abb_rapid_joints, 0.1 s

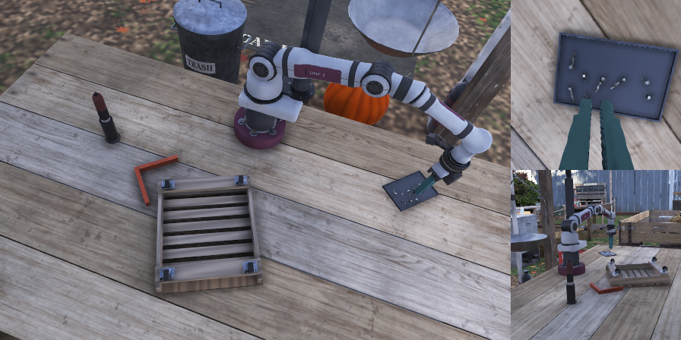R joints -83 70 40 -31 93 8, 78 528 57, 3 -13 -99, -74 66 -11, 9. Camera 806 200 986, -54 -13 -83, -33 94 7
MoveAbsJ [-82.8,70.0,39.9,-30.7,92.9,8.1], vmax, fine, tool0;
g_MoveTo 9.1;

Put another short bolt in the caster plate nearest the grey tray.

MoveAbsJ [-83.2,73.4,33.7,-31.7,95.8,6.5], vmax, fine, tool0;
g_MoveTo 9.5;
